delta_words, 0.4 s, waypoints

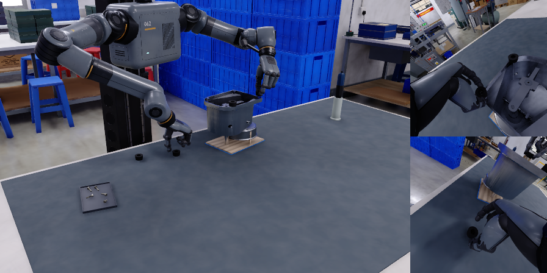R -104 576 1276, -11 98 14, 86 3 51, 29, tips 17 15 123, 26 78 125, 6 44 75, -13 40 67. L 211 399 1392, -23 97 -4, -32 -4 95, 11, tips 16 -27 123, 25 -65 124, 6 -45 64, -14 -43 56. Base. Camera 613, 0 39 92, 100 0 0

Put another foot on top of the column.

R right 0t500500500i500500500m500501500r500500500 L down 2 tipaway 0 close 11t503488498i499512496m500500500r500500500 B500500500
